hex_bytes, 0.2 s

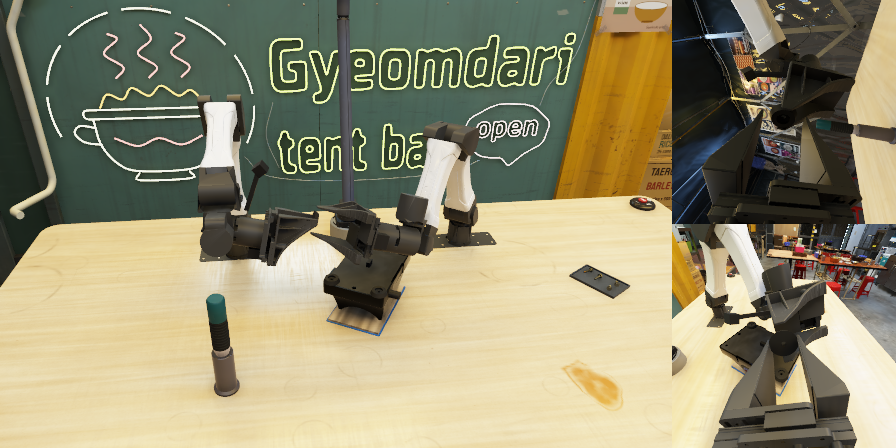R -46 510 915, 98 20 6, 12 -28 -95, 33. L -30 514 916, -92 -31 -24, -24 92 -30, 52. Camera 761, 0 49 87, 100 -1 0

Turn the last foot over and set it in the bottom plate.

7F68028007FA7FB7FC9B07FE7F180280F7FA809975
